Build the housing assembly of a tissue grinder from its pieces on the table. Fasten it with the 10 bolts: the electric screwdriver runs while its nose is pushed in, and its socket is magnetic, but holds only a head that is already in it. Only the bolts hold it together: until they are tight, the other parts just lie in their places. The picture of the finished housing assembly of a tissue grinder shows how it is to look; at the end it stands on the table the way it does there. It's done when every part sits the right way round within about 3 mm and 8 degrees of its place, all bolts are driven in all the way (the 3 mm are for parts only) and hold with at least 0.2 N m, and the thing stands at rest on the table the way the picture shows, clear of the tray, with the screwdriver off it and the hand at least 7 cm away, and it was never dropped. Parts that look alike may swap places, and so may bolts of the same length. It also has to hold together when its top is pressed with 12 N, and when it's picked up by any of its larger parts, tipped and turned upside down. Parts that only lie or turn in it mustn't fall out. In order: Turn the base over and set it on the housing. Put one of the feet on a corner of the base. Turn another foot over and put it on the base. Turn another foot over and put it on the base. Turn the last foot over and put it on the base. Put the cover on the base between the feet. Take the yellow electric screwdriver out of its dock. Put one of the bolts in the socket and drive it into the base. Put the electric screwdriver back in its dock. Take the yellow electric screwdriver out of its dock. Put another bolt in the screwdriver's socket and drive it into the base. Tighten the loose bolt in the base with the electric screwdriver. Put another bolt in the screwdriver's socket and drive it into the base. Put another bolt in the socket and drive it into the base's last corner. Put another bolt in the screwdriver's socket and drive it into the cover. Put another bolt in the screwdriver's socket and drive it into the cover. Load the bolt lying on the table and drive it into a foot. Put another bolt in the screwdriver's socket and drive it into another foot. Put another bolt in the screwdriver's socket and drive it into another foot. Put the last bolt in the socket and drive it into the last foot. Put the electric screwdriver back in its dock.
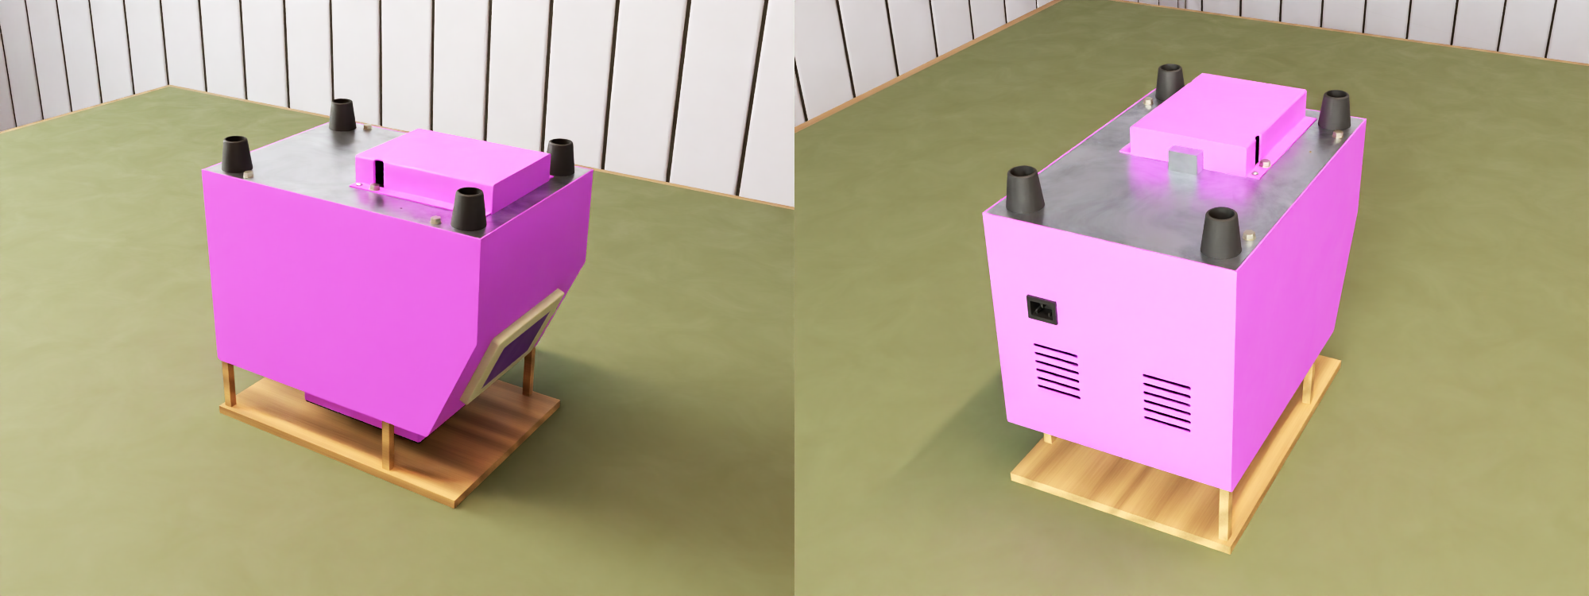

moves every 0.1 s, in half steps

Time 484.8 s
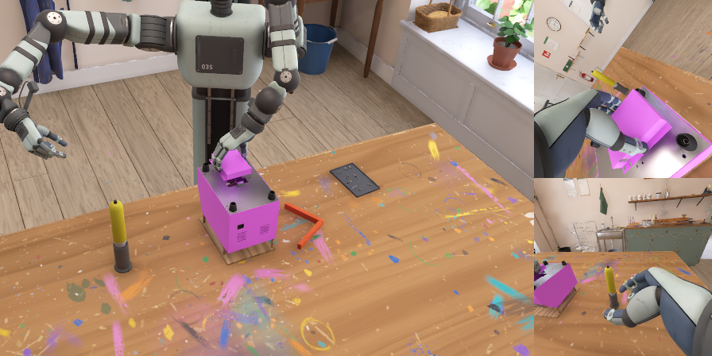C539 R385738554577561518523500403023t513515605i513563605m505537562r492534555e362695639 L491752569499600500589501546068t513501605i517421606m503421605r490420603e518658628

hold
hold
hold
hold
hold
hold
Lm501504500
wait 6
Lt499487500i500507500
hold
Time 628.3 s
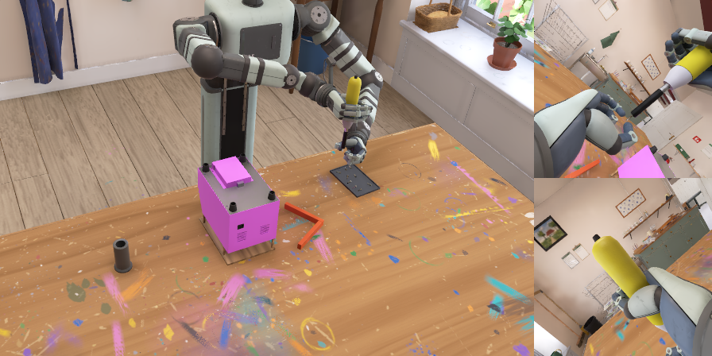C539 R580713582597498477477499403000t513538601i518542605m506539603r490537600e472697607 L568751585421479443441500581006t515474590i515447591m506464562r491466556e604760702

L513502513
L518502516
L516502514
L509502511
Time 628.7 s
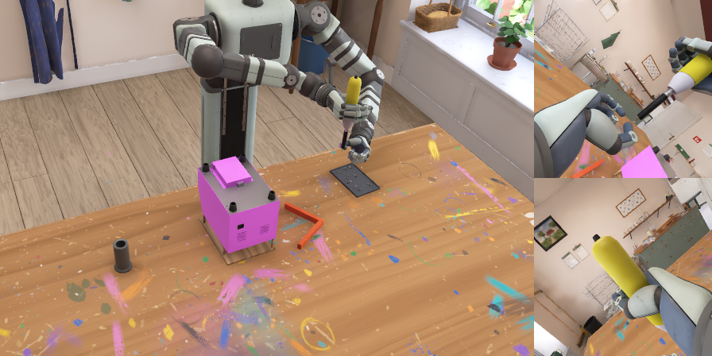C539 R580713582597498477477499403000t513538601i518542605m506539603r490537600e472697607 L572752588421479443441500581006t515474590i515447591m506464562r491466556e606759704

hold
hold
hold
hold
L498498502
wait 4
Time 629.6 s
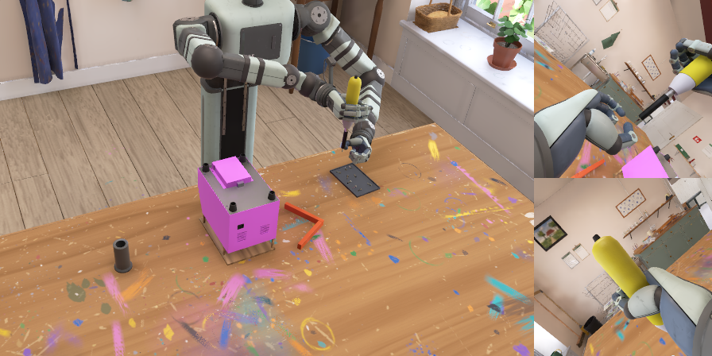C539 R580713582597498477477499403000t513538601i518542605m506539603r490537600e472697607 L572752588421479443441500581006t515474590i515447591m506464562r491466556e606759705

hold
hold
hold
hold
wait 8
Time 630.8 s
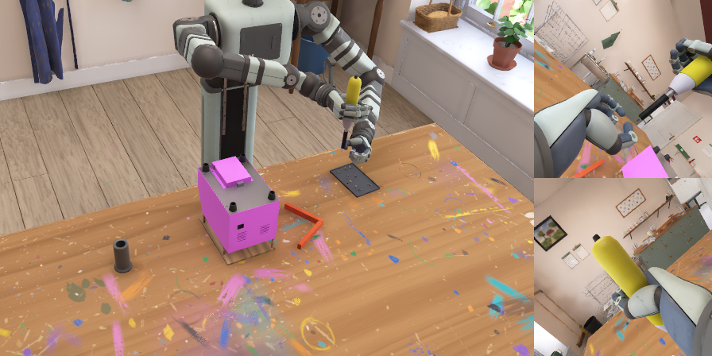C539 R580713582597498477477499403000t513538601i518542605m506539603r490537600e472697607 L572752588421479443441500581006t515474590i515447591m506464562r491466556e606759705

hold
hold
hold
hold
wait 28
